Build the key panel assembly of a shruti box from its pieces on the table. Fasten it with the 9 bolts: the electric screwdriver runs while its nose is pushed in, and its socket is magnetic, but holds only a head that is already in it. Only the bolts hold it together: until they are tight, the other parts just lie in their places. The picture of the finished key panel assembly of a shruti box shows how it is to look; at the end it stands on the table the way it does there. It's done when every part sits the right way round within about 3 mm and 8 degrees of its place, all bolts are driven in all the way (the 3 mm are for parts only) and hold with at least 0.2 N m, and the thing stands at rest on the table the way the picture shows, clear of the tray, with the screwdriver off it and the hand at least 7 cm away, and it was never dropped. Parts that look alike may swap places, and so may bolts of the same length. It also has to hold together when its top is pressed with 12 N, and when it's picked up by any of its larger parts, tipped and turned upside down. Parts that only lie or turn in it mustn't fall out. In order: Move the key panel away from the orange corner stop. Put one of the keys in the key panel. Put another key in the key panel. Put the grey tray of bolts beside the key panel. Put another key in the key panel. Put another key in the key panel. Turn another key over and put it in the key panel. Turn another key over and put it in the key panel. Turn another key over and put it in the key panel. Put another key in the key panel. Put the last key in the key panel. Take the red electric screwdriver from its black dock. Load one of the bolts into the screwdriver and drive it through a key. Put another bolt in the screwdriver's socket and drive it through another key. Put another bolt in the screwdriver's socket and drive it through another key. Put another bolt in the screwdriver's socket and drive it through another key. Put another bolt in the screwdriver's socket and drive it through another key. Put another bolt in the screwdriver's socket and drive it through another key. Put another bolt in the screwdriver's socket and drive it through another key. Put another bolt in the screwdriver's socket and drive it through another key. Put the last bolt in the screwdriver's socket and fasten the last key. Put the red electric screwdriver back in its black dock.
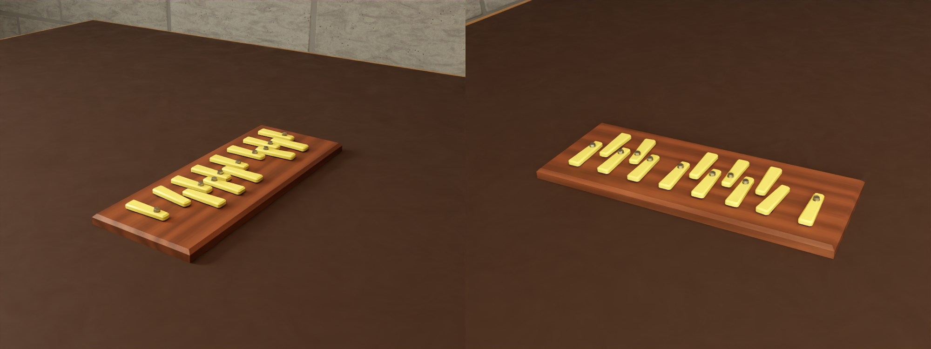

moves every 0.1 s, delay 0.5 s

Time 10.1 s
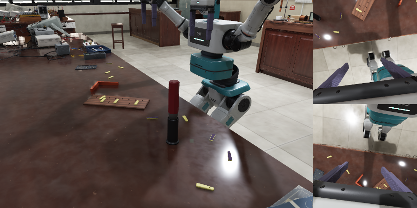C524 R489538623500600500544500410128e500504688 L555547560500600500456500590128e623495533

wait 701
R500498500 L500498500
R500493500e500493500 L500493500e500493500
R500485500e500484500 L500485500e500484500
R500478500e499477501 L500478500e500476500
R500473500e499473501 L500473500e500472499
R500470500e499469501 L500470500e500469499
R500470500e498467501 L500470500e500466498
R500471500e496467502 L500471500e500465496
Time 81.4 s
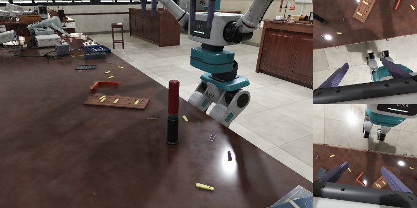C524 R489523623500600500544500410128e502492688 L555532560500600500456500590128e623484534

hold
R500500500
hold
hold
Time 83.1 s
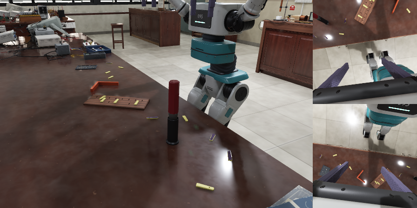C524 R489512623500600500544500410128e501479689 L555521559500600500455500589128e623470533

L509498476501485504500e522508500
L511500475502484504500e522510499
L513501474502483504500
L515503473502482504500e525515498
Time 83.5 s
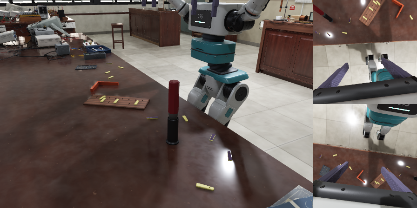C524 R489512623500600500544500410128e501479689 L557520554497600500445498584128e628471533

L515505472504481505500e526516499
L516507473505481505500
L516511474506481504500e523522496
L515514476507481503500
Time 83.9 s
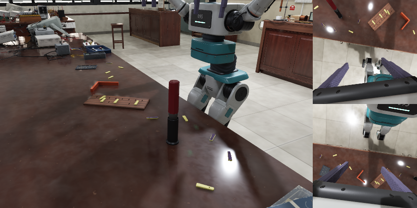C524 R489512623500600500544500410128e501479689 L561520544490600501429492569128e638475532

L514516478508482503500e519526495
L512520480508483503500
L509523483509483502500
L506525487510484502500e510530492
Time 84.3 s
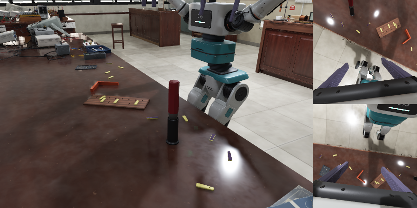C524 R489512623500600500544500410128e501479689 L567522533482598504413482546128e649484530

L502527490510486501500e506532490
L498528494510488500500e501531488
L494529497510490499500e496530487
L491529501510491498500e492529487
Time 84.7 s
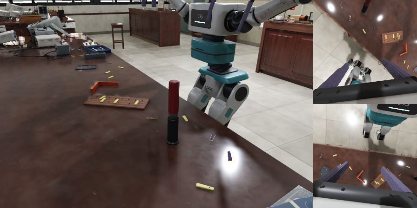C524 R489512623500600500544500410128e501479689 L573529523475596510405473518128e657496528

L488528504509492496500e488527486
L485525506507494496500e484524485
L483524508506495496500e482521486
L482522510505496495500
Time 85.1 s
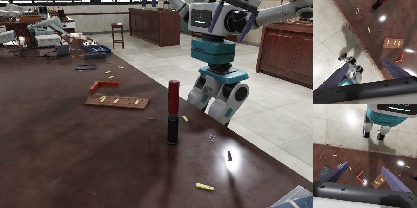C524 R489512623500600500544500410128e501479689 L574539519469593518405470495128e660510524

L482520511503497494500
L482517511501497494500
L483516511500497494500e477506489
L485514510498497493500e478500491
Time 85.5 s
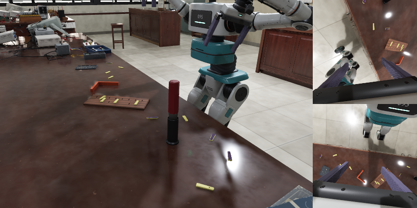C524 R489512623500600500544500410128e501479688 L569553520470591528406476477128e655521518

Re498501500 L486512508497498493500e479496492
L487510506496498494500
L487506504494497493500e477488493
Re500499500 L487505503492496492500
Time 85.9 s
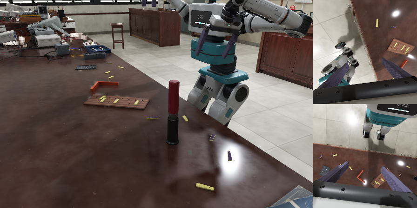C524 R489512623500600500544500410128e501479688 L561561524476592532405485471128e646527512

L491506502492497493500e481484496
Re501502499 L495506499493497495500
L495503497493497496500e489484500
L497504496493496496500
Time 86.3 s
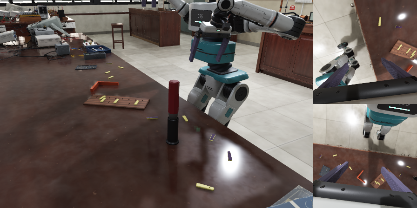C524 R489513623500600500544500410128e500479688 L556567527482594530405492469128e638529509

L497499495493496497500e492481501
R500500500 L500501496494497497500
L500501495494497497500e494488501
L500501495495498497500
